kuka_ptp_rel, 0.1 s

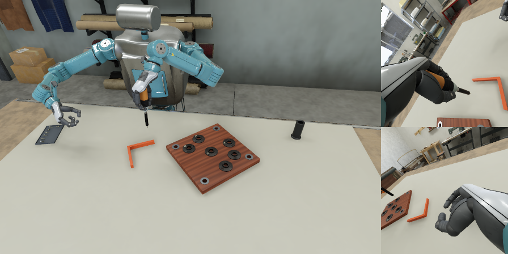R joints 75 57 -56 89 117 -53 33, 595 -193 911, -25 86 -44, 96 16 -24, 8, tips 18 31 106, 18 63 108, 6 44 72. L joints 104 33 -56 94 64 -92 29, 623 147 1035, 9 5 -99, -92 39 -6, 20, tips 16 -22 125, 25 -60 126, 6 -56 125. Torso joints 164. Base. Camera 1351 481 1550, -76 -16 -63, -18 98 -3

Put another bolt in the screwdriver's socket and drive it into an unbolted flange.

R: PTP_REL {A1 1.35, A2 2.59, A3 -1.16, A4 1.76, A5 -4.95, A6 -0.66, A7 3.13}
R: GRIP(8.0)
L: PTP_REL {A1 -1.25, A2 2.65, A3 0.72, A4 -0.01, A5 0.48, A6 0.81, A7 -2.50}
L: GRIP(5.5)
